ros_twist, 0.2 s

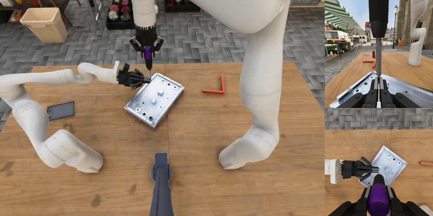R 444 47 330, 2 1 -100, 0 -100 -1, 31. L 447 70 146, -9 -99 -11, -100 9 0, 2. Camera -94 -2 808, 49 -1 -87, -2 -100 0

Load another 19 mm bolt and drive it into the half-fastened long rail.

right_twist: {linear: {x: 0.000, y: 0.000, z: 0.000}, angular: {x: 0.00, y: 0.00, z: 0.00}}
right_gripper: {position: 0.000}
left_twist: {linear: {x: 0.002, y: 0.001, z: 0.024}, angular: {x: 0.00, y: 0.00, z: 0.00}}
left_gripper: {position: 0.000}
